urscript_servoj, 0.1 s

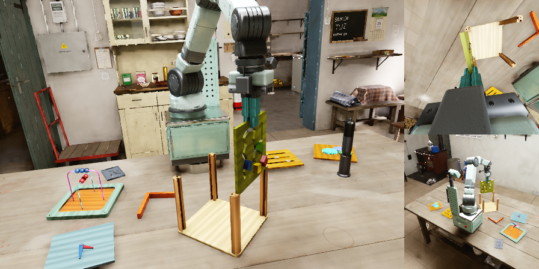R joints -29 32 -25 88 15 63 45, 509 74 338, 1 0 -100, -70 -72 0, 7. Camera 1130 -139 536, -94 14 -33, 16 98 -6
servoj([-0.5024, 0.5509, -0.4389, 1.5384, 0.2546, 1.0956, 0.7770])
rq_move(237)

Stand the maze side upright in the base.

servoj([-0.5041, 0.5561, -0.4396, 1.5367, 0.2518, 1.0964, 0.7799])
rq_move(255)
